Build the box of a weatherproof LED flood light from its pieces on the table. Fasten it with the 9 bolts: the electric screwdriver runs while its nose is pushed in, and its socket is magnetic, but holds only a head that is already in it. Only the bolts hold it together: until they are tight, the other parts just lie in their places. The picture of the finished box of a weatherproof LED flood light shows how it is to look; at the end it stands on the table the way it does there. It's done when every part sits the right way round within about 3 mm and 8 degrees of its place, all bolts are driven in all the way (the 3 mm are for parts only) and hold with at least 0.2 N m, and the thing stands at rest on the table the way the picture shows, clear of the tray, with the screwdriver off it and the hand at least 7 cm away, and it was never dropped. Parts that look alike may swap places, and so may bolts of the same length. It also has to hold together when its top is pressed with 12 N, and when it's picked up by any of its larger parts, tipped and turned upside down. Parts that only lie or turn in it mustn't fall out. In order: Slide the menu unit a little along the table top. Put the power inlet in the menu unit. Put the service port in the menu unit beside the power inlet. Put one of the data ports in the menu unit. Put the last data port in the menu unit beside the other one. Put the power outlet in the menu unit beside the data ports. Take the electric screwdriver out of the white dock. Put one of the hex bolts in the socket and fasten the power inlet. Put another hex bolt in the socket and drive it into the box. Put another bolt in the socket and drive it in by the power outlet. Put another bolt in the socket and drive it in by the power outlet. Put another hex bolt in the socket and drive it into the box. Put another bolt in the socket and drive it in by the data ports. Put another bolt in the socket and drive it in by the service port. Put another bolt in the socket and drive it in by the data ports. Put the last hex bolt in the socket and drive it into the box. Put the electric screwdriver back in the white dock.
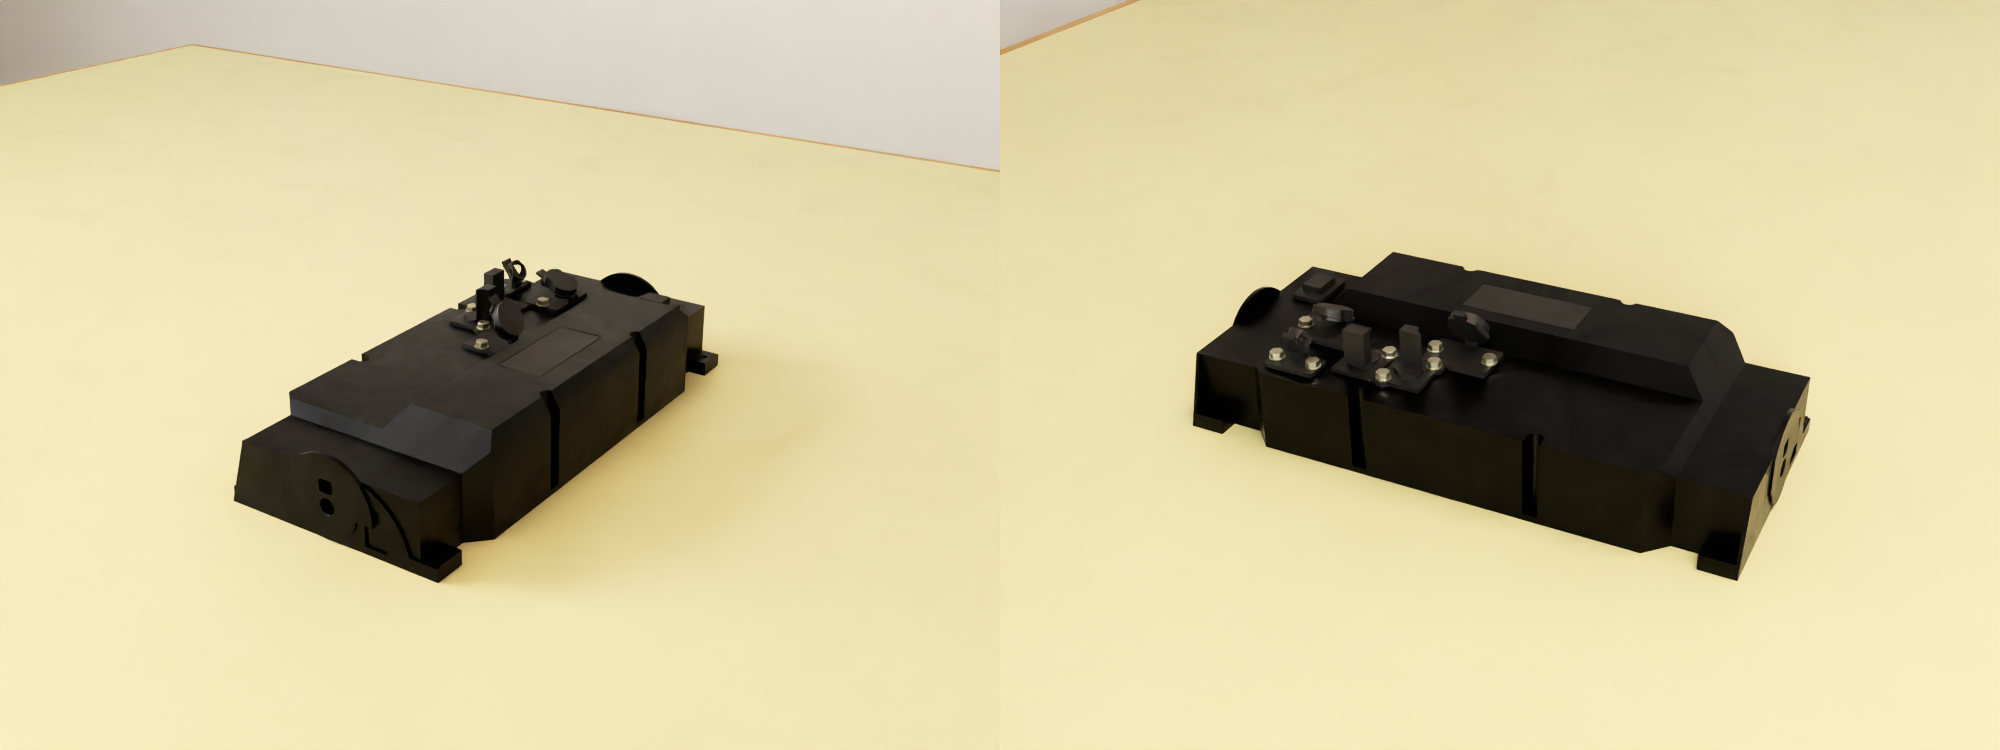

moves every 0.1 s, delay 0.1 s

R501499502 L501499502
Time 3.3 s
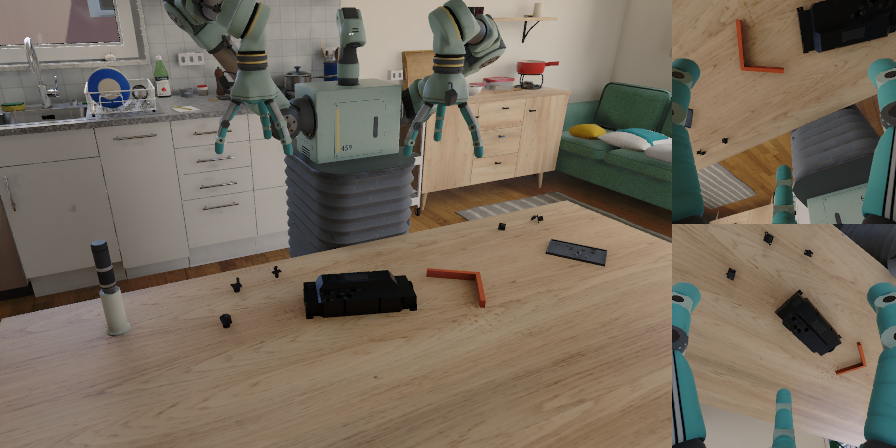C525 R458569501500600501592500540142t500418647i571541647m429541647e416503557 L554571501500600500409500460142t500582647i571459647m429459647e587525563

hold
hold
R500498501
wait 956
R499499502
R496498503500502499500
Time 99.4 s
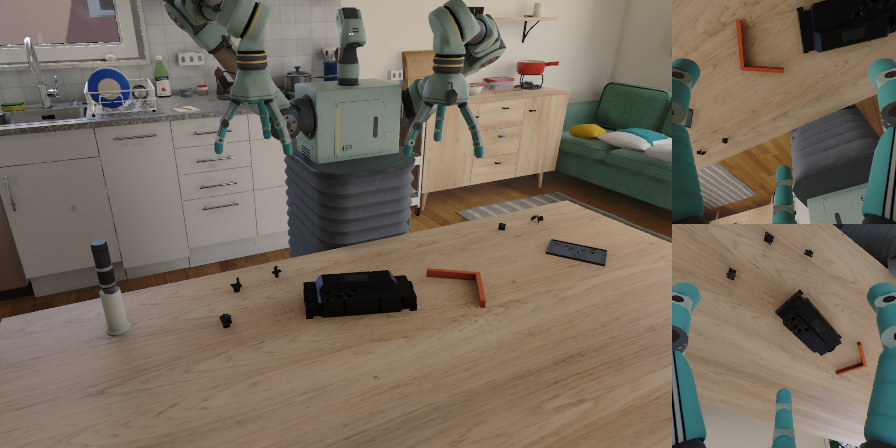C525 R458569500500600501592500540142t500418647i571541647m429541647e416503557 L554571501500600500409500460142t500582647i571459647m429459647e587525563

R492498504499503499500
R488498505499505498500
R484499507499506497500
R480500508500508496500
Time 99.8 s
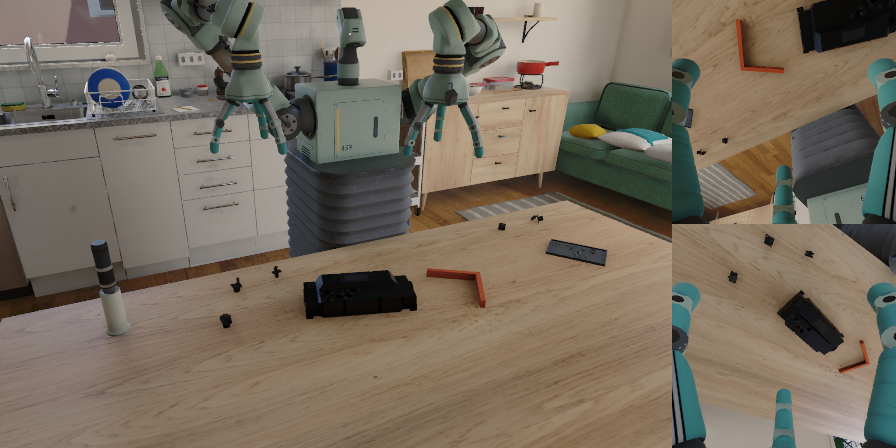C525 R455569501502600500593498537142t500418647i571541647m429541647e413504559 L554571501500600500409500460142t500582647i571459647m429459647e587525563

R477501510500509495500
R475503511501510494500e473517511
R474505512501510494500
R474508513502510493500
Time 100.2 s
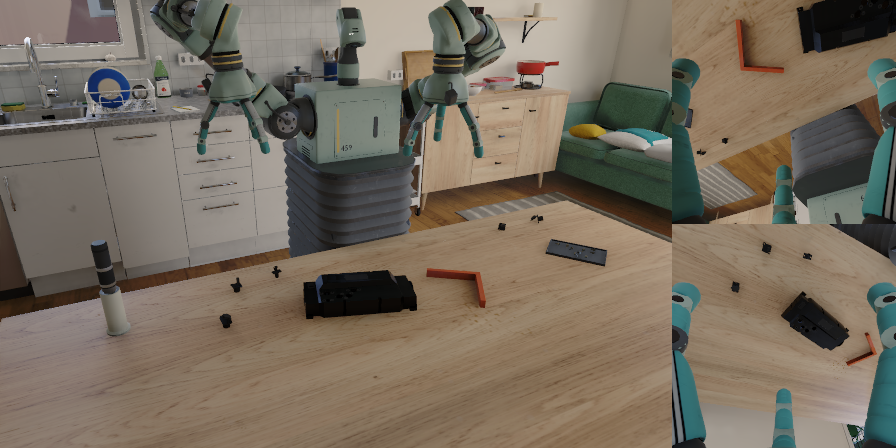C525 R447570504508600500596492527142t500418647i571541647m429541647e405508564 L554571501500600500409500460142t500582647i571459647m429459647e587525563

R474511514502511492500e467527513
R476514516503511491500
R479517516503511490500e465538511
R483520516504510490500e467541509 L500499502
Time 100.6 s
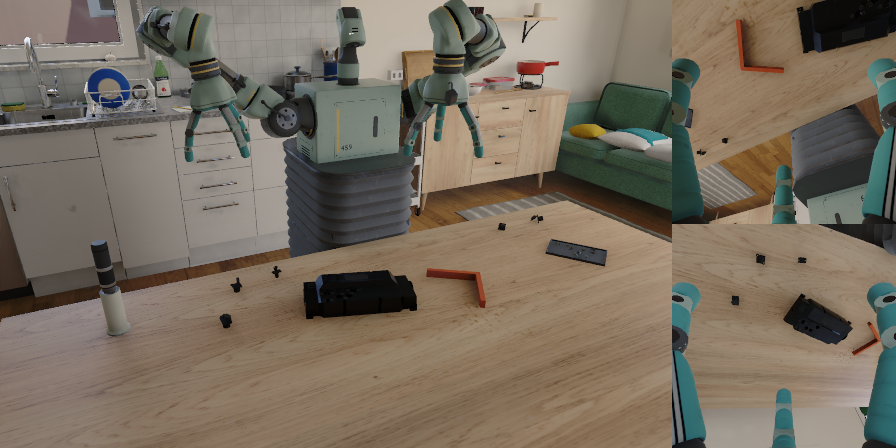C525 R438574508519598500597482514142t500418647i571541647m429541647e394517569 L554571501500600500409500459142t500582647i571459647m429459647e587525563

R488524516505508489500e468546505
R493526515506507489500e471548501
R500528514507505489500e475550497
R507528513507504489500e478552492
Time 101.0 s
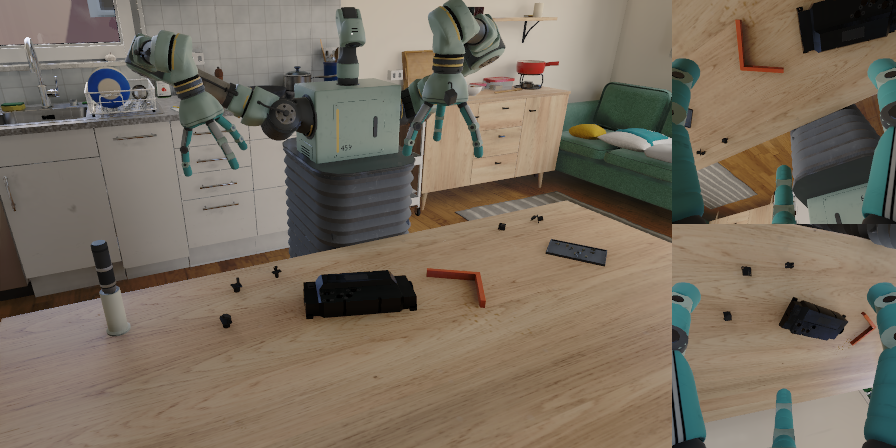C525 R435582514532595504595468502142t500418647i571541647m429541647e382532573 L554571501500600500409500460142t500582647i571459647m429459647e587525563

R513528512507501490500e483553487
R519526511507499490500e487553481
R525525510507497491500e492552475
R531522508506496493500e497549470
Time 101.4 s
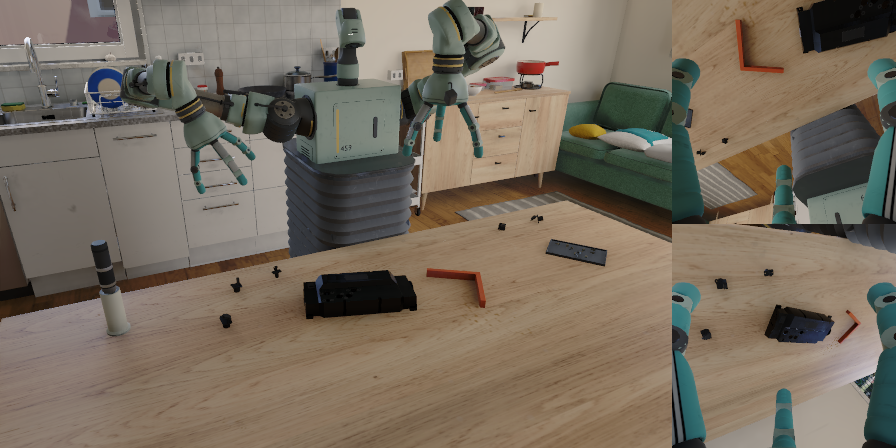C525 R439592517544589511590456498142t500418647i571541647m429541647e375550570 L554571501500600500409500460142t500582647i571459647m429459647e587525563

R535519508505494495500e503545465
R538516508504492496500e509541461
R540511508503491498500
R541507509503490500500
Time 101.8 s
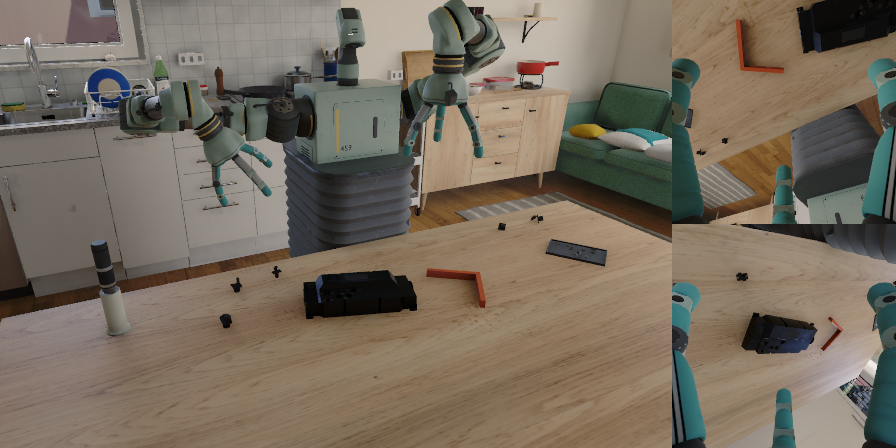C525 R451599520548585519587450502142t500418647i571541647m429541647e375565559 L554571501500600500409500460142t500582647i571459647m429459647e587525563

R540504509501490501500e521520455
R539501510500489503500e524511456
R536499510498489505500e526501459 Le499500497
R534497510496489507500e528496459 Le496504498
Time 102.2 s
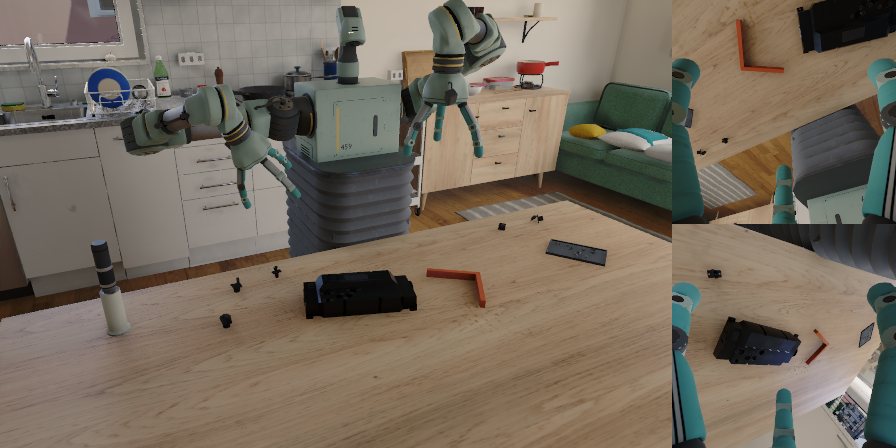C525 R465601523544586527587452511142t500418647i571541647m429541647e382574544 L554571501500600500409500459142t500582647i571459647m429459647e588524563

R531496510495490508500e530491462 Le492509500
R527494510494491509500e530486464 Le491509500
R524493509493492510500e530481469
R520493509492492510500 Le492507500
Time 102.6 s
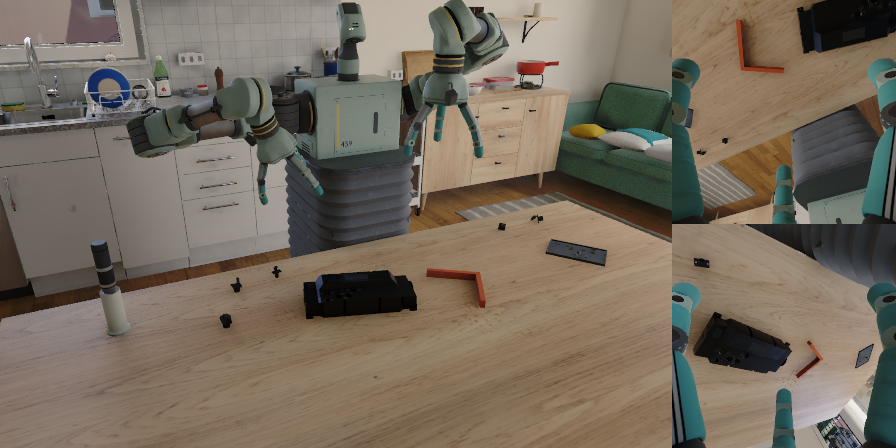C525 R475600525532591526589462524142t500418647i571541647m429541647e392571531 L554571501500600500409500459142t500582647i571459647m429459647e589523562

R517491508491493511500
R514490507491495510500e526471481
R511493506490496510500
R508493505491497510500e521471490
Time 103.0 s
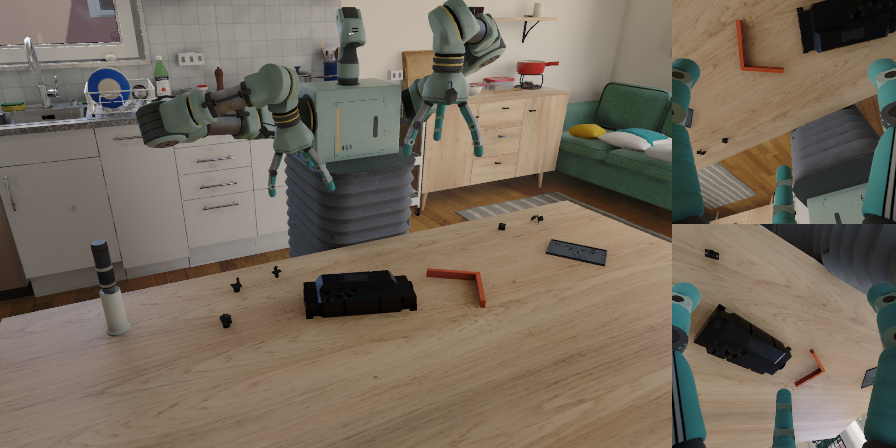C525 R480598527518597518591476535142t500418647i571541647m429541647e402563522 L554571501500600500409500459142t500582647i571459647m429459647e587525563

R506492504491497509500
R505492503492498508500e518473495
R504493503492499507500
R502494502493499506500e513479498
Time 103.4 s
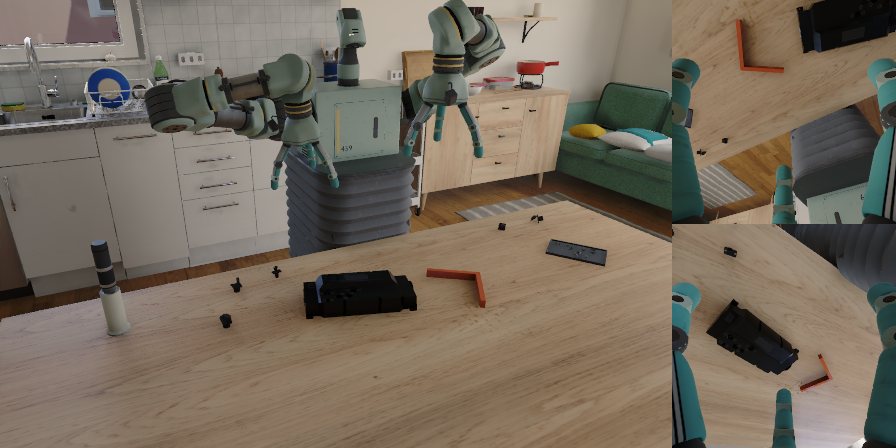C525 R481596528508599510591489539142t500418647i571541647m429541647e409553519 L554571501500600500409500460142t500582647i571459647m429459647e587525563

R501495502494499505500
R501495502495499504500
R501496502497500503500
R501497501498500502500
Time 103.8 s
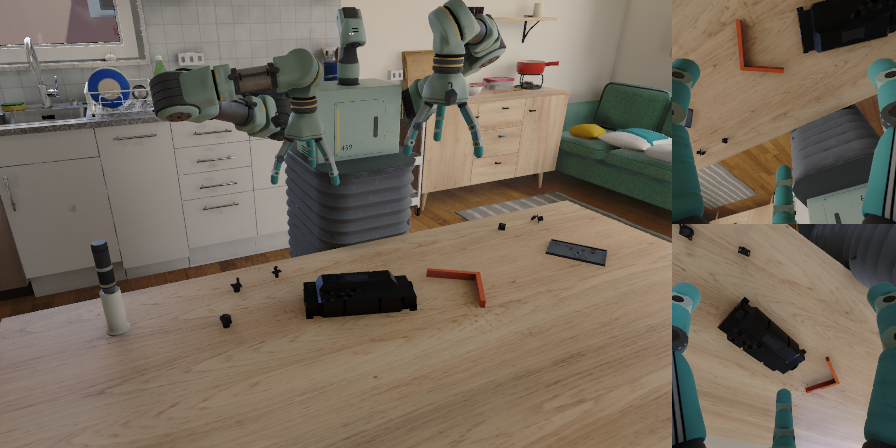C525 R482595528501600501591498541142t500418647i571541647m429541647e412547518 L554571501500600500409500459142t500582647i571459647m429459647e587525563

R501498501
hold
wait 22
B499500500
B491500500
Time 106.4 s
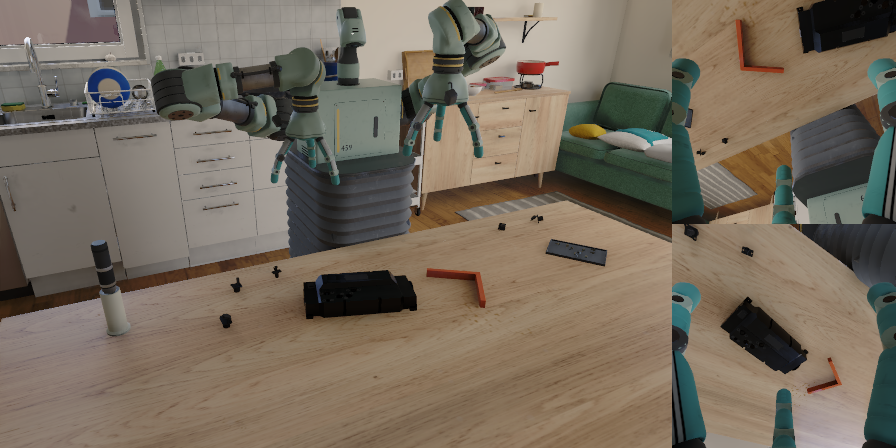C525 R482594528500600500591500541142t500418647i571541647m429541647e414546518 L554571501500600500409500460142t500582647i571459647m429459647e587525563

B479500500
B471500500
B474500500
B486500500
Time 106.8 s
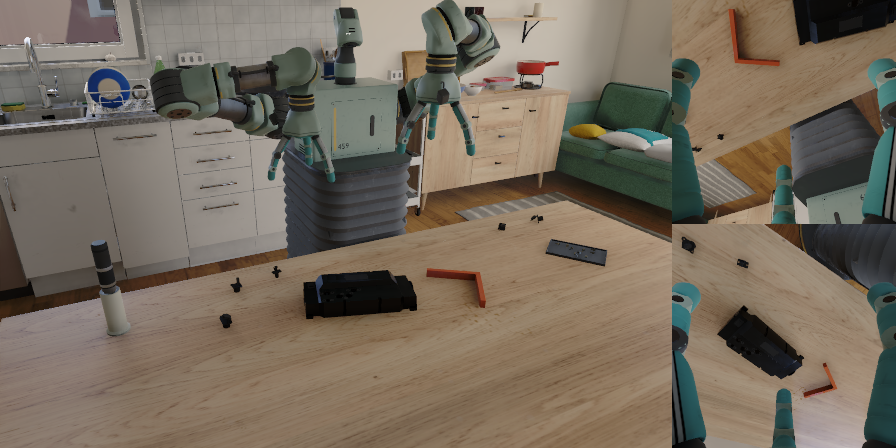C525 R478594536500600500591500540142t500418647i571541647m429541647e411546524 L551571509500600500409500460142t500582647i571459647m429459647e585524569

hold
hold
hold
hold
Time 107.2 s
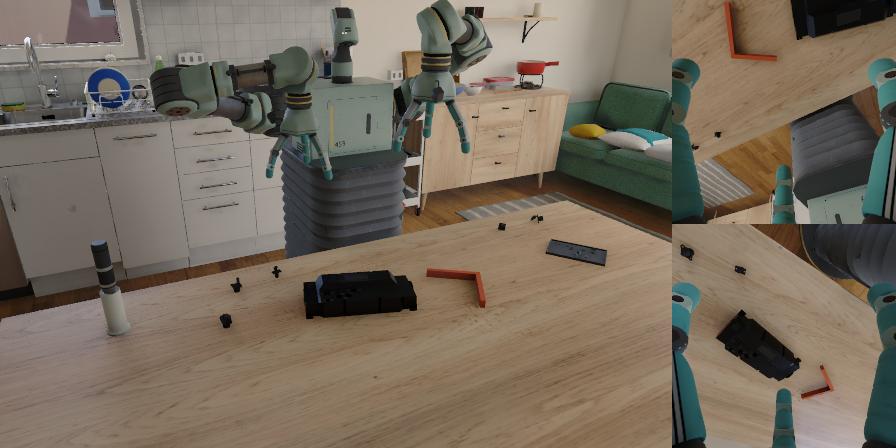C525 R478595536500600501591500541142t500418647i571541647m429541647e410546527 L550572510500600501409500459142t500582647i571459647m429459647e582525572

hold
hold
hold
hold
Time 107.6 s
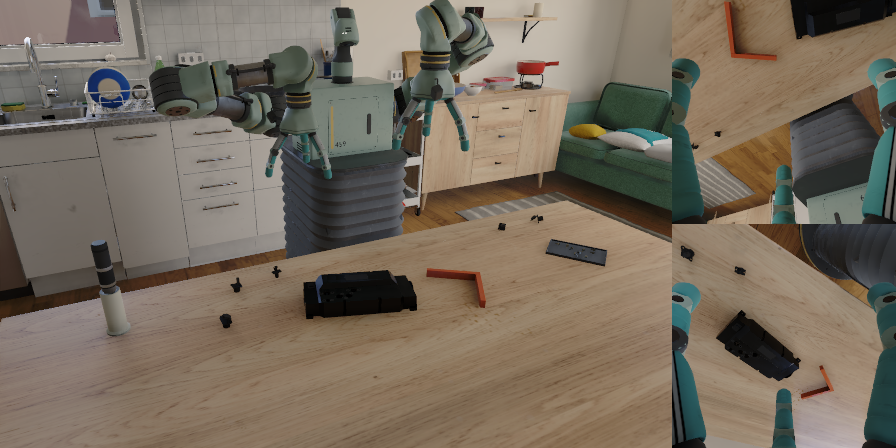C525 R477594538500600500591500541142t500418647i571541647m429541647e409546527 L550570512500600500409500460142t500582647i571459647m429459647e583525573

hold
hold
hold
L500498503
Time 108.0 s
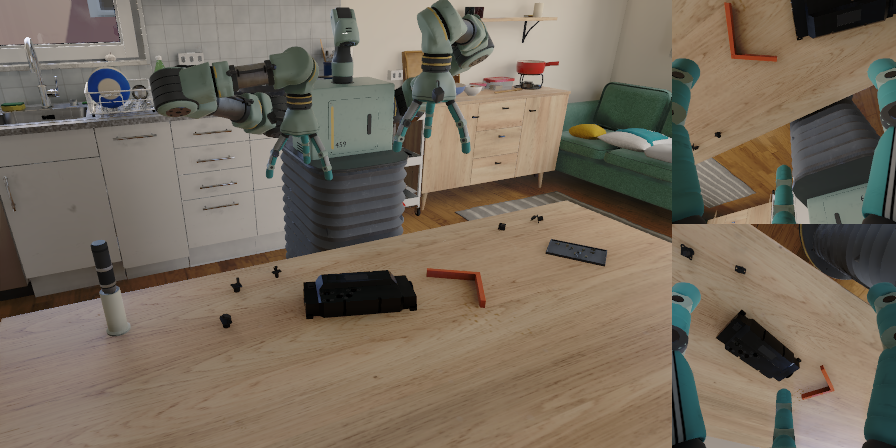C525 R478595537500600501591500541142t500418647i571541647m429541647e409546527 L550571511500600501409500459142t500582647i571459647m429459647e583525572

hold
Rt500499499i501501499m499501499
Rt500493496i506504496m494504496
Rt500483490i515509491m485509491
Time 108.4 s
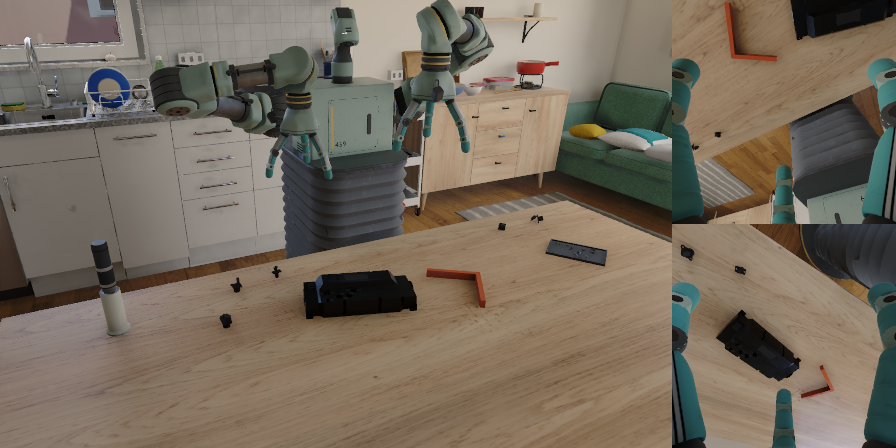C525 R478594537500600500591500541142t500418646i571541646m429541646e409546527 L550571511500600500409500460142t500582647i571459647m429459647e583525572

Rt500476484i521512485m479512485
Rt500478484i520511485m480511485
Rt500487489
Rt500496495
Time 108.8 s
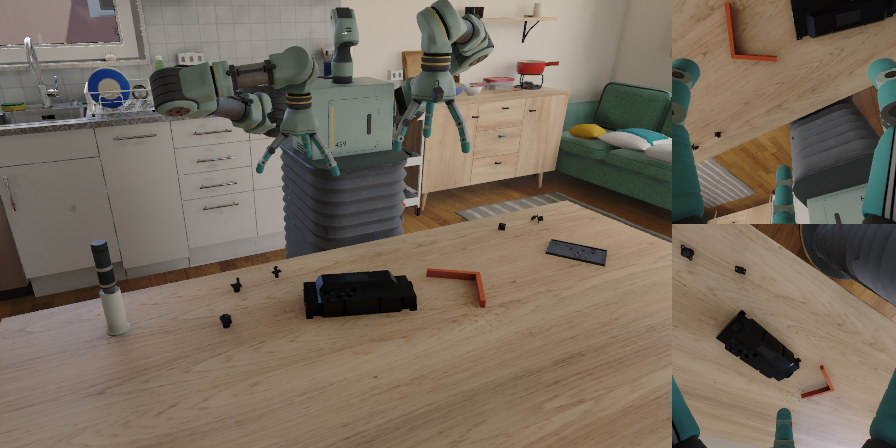C525 R478594537500600500591500541142t500393630i592553632m408553632e409546527 L550571511500600500409500460142t500582647i571459647m429459647e583525572

hold
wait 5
R502497500500498500500
R503495497500496500500t500502502i498499501m502499501
R507498491500488500500t500503502i496498503m504498503
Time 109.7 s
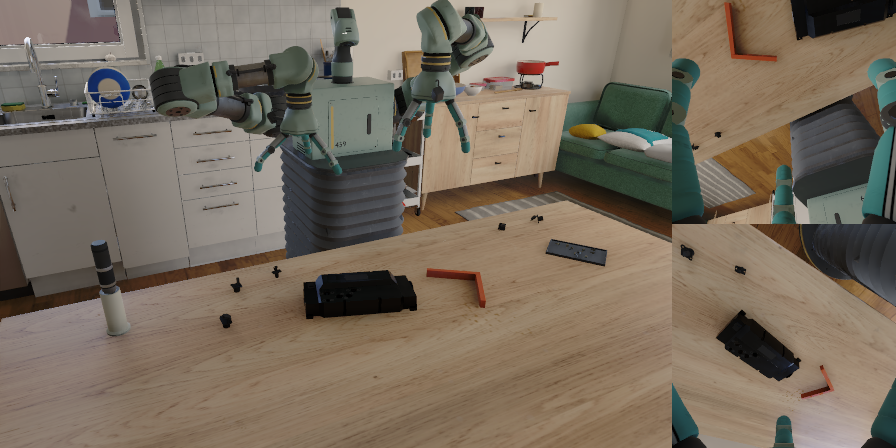C525 R478594537500600500591500541142t500391627i596555629m404555629e409546527 L550571511500600500409500459142t500582647i571459647m429459647e583525572

R512504485500478500500t500511508i486492511m514492511
R518513477500466500500t500520511i474485516m526485516
R523522470499458500500t500522512i470483516m530483516
R525528466499454500500t500493496i508505493m492505493
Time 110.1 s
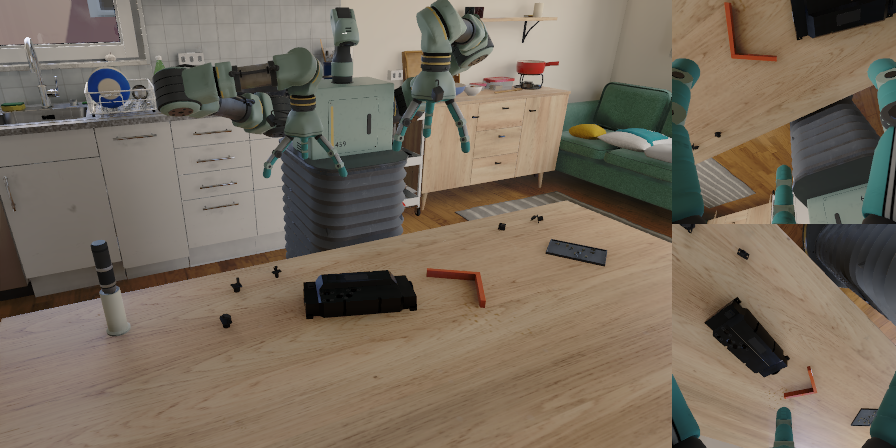C525 R481595532500600501580499560142t500402634i584548638m416548638e412546526 L550571511500600500409500459142t500582647i571459647m429459647e583525572

R525531465499453500500t500491497i512507492m488507492
R524530465499452499500t500488494i517510489m483510489
R524530465499452499500
R524530466499452499500t500499499e524508487
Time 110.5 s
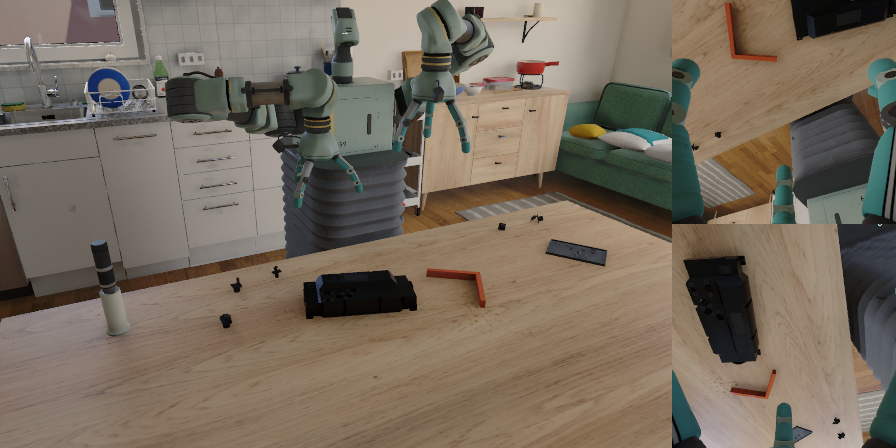C525 R489606520500600501536499593142t500400635i585549637m415549637e420550520 L550571511500600500409500459142t500582647i571459647m429459647e583525572

R524531467499452500500
R524530467499452500500
R525531467499452500500t500502502i499499501m501499501
R525530466499452499500t500504502i495497503m505497503
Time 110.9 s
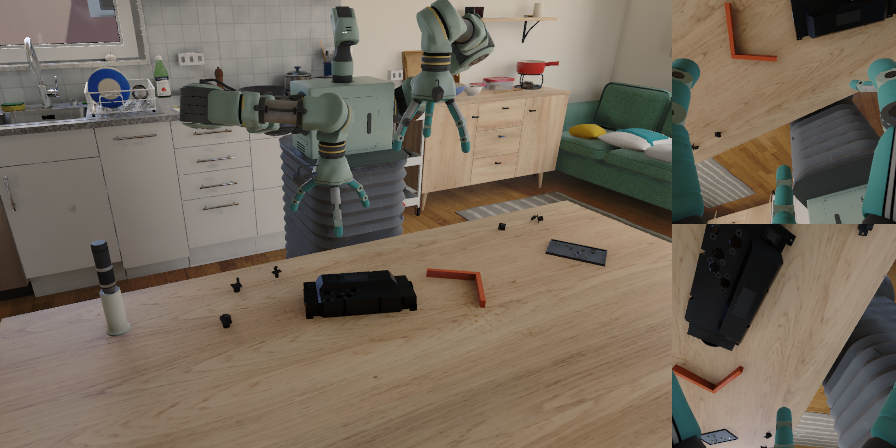C525 R496615509500600501487499599142t500399634i587550634m413550634e428552516 L550571511500600500409500459142t500582647i571459647m429459647e583525572

R524531466499452499500t500512506i484491509m516491509
R523530466499453499500t500521509i472484512m528484512
R523528467499455499500t500519508i474485510m526485510
R520523473499462500500t500492496i511506494m489506494
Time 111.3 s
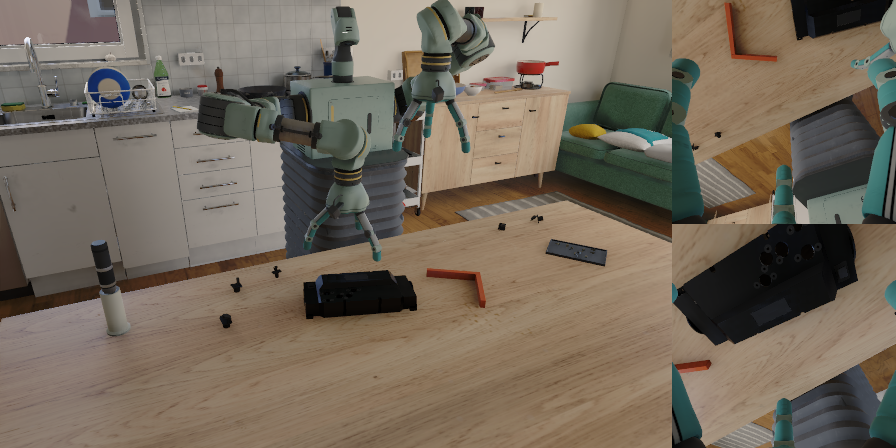C525 R506628496500600501430499572142t500410640i574543642m426543642e439557512 L550571511500600500409500459142t500582647i571459647m429459647e583525572

R515516480499472500500t500484494i521512491
R509508489499483500500
hold
R501499500t500499499
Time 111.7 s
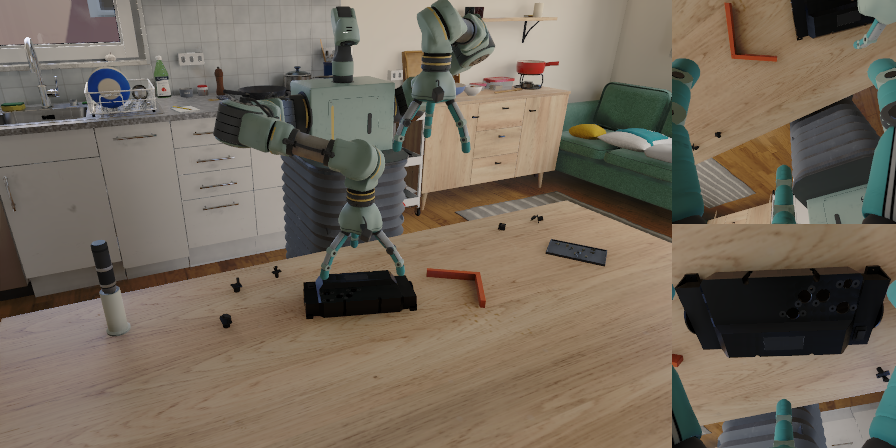C525 R511635487499600501409499541142t500403637i582548638m418547638e447560510 L550571511500600500409500460142t500582647i571459647m429459647e583524572

hold
hold
hold
hold
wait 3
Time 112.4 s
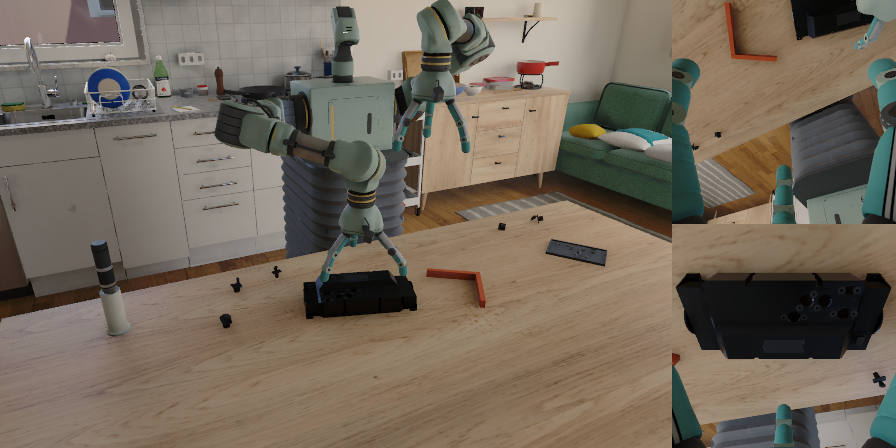C525 R512635487500600500408500539142t500402636i585549637m415549636e447560510 L550571511500600500409500459142t500582647i571459647m429459647e583524572

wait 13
R501501501
R501506501
R501514500
R500522499
R500528498
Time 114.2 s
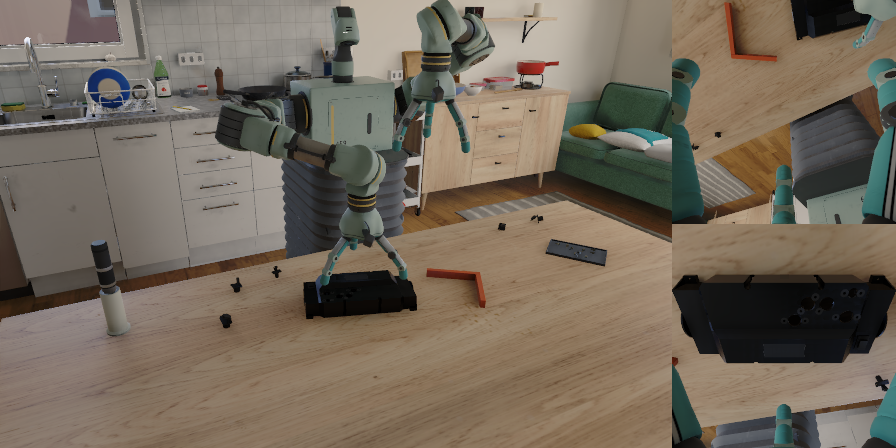C525 R512638487500600500408500539142t500402636i585549637m415549636e447561510 L550571511500600500409500459142t500582647i571459647m429459647e583524572

R500531498
R500529499
R500525500
R500519501499501499500
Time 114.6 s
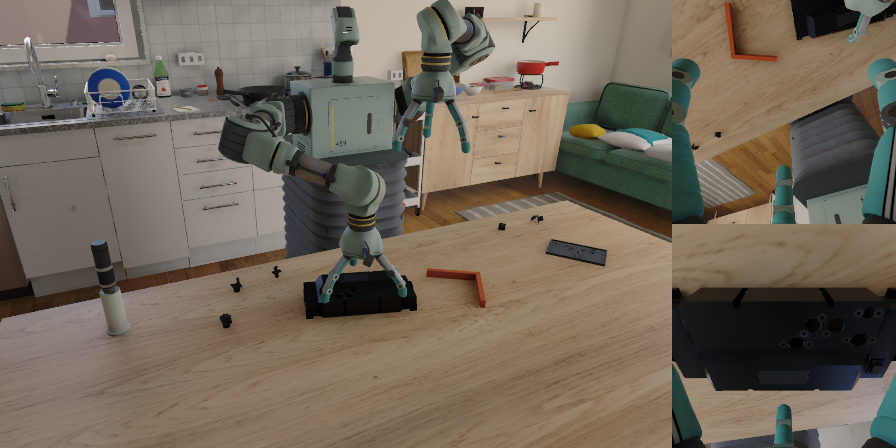C525 R512649486500600501408499539142t500402636i585549637m415549636e449568509 L550571511500600500409500459142t500582647i571459647m429459647e583525572

R501513501
hold
R501502502500500500500
hold
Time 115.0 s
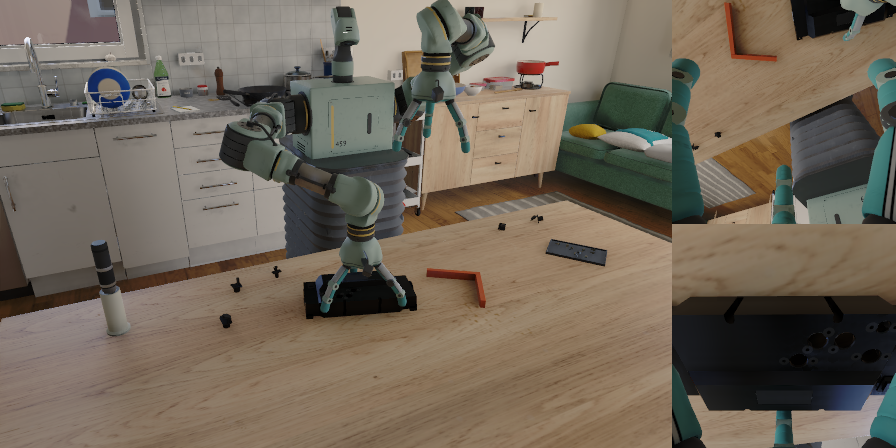C525 R512654485501600500408500540142t500402636i585549637m415549636e449572509 L550571511500600500409500460142t500582647i571459647m429459647e583524572

R500499502t500505504i495497504m503498503
hold
Rt500505504
Rt500501500i498499501m501500500
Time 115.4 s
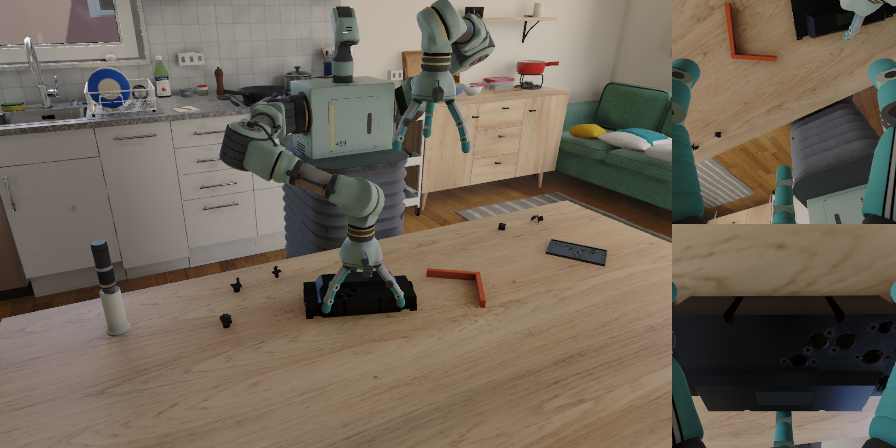C525 R512654486500600500408500540142t500406640i581547640m418547638e449572509 L550571511500600500409500459142t500582647i571459647m429459647e583524572

Rt500506502i492495504m507496504
Rt500512505i483490508m516491508
Rt500518507i475486509m524486510
Rt500518506i475486507m524486508
Rt500490496i512509494m494503498
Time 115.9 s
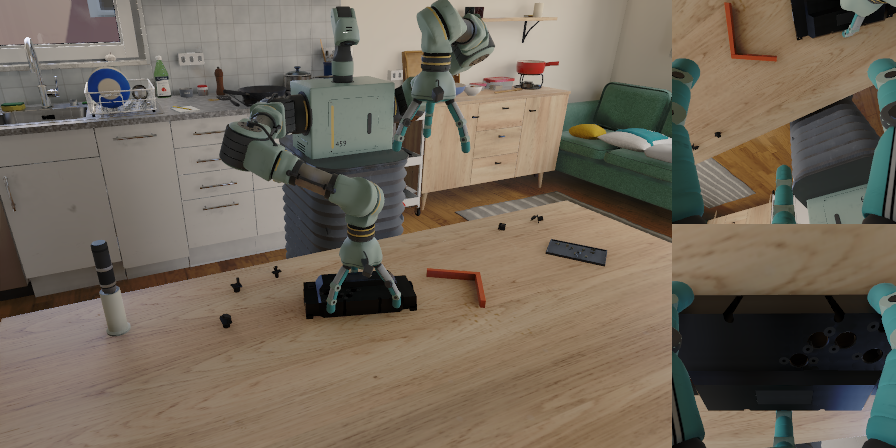C525 R512654486500600500408500540142t500418645i568538646m425543643e449572509 L550571511500600500409500459142t500582647i571459647m429459647e583524572

Rt500484494i518515491m492505497
Rt500481492i521518488m492505496
Rt500493497i510507494m495503497
Rt500500499i500500499m500500499
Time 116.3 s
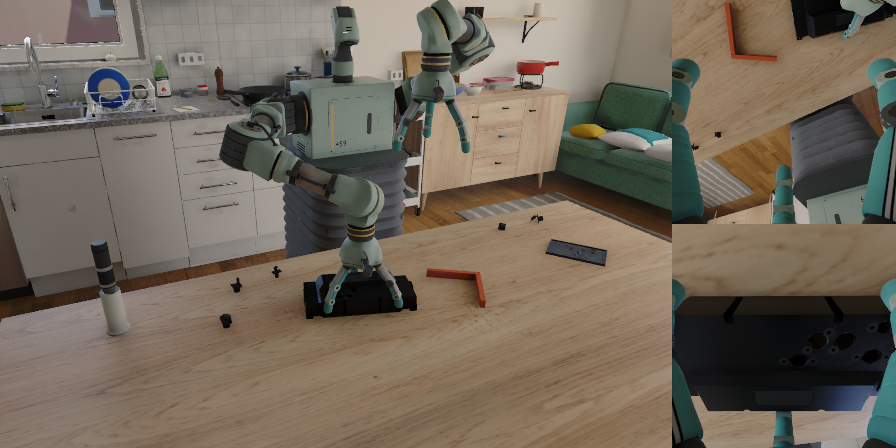C525 R512654485500600500408500540142t500407641i580547641m420546641e449572509 L550571511500600500409500459142t500582647i571459647m429459647e583525572

Rt500503502i497497503m502499501
hold
hold
Rt500506503i494497504m504498503
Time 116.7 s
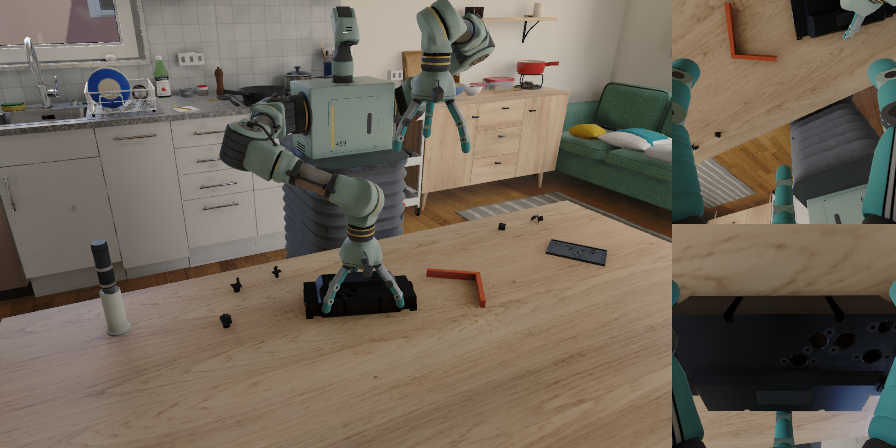C525 R512654486500600500408500540142t500407641i581547640m420546640e449572509 L550571511500600500409500460142t500582647i571459647m429459647e583524572

R500498502t500503501i495497502m502499501
R500498503t500507503i489494505m508495504
R501498503t500513505i481489507m517490507
Rt500521507i471483508m528484509
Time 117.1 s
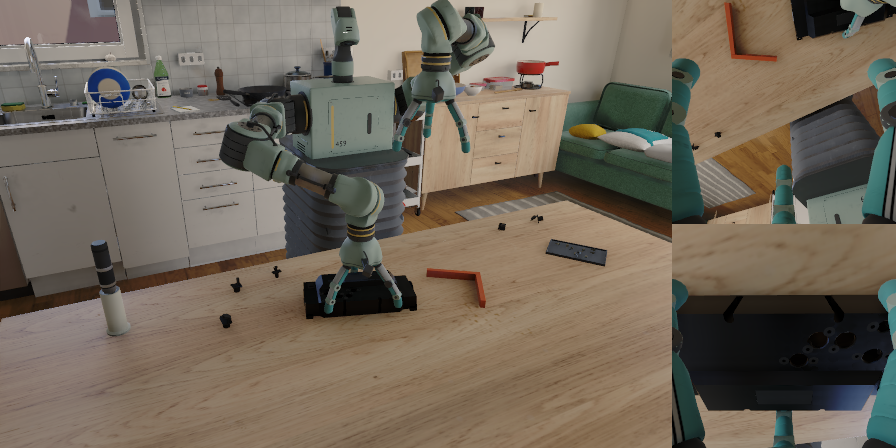C525 R512654486500600500408500540142t500412643i575543644m423545642e449572509 L550571511500600500409500459142t500582647i571459647m429459647e583524572

Rt500521506i471484507m529483508
Rt500523506i468486506m536479509
Rt500517505i479498504m530482509
Rt500510503i490509502m522485508
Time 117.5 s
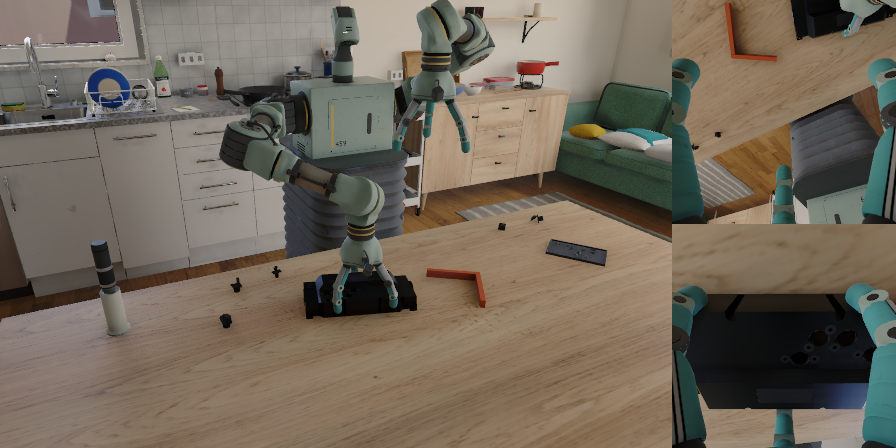C525 R512653486501600500408501540135t500424648i561527650m427543644e449572509 L550571511500600500409500459142t500582647i571459647m429459647e583524572

Rt499504501i497515499m516487507
Rt499505501i494514500m521483508
Rt499514503i481507502m536474509
Rt499518503i474502502m541472508
Rt499518503i473503501m539473508
